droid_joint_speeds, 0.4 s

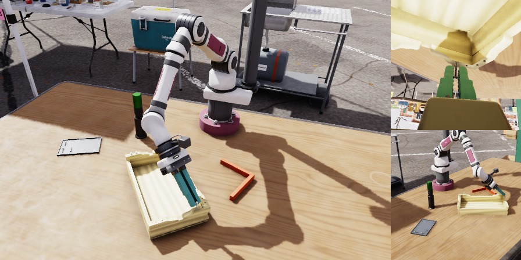R joints 13 50 94 56 54 36, 515 48 84, 37 61 -70, -86 50 -2, 6. Camera 1044 201 688, -79 -23 -56, -29 96 2

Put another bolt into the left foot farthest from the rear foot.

[0.00, 0.01, 0.00, 0.01, 0.00, -0.01, 0.96]
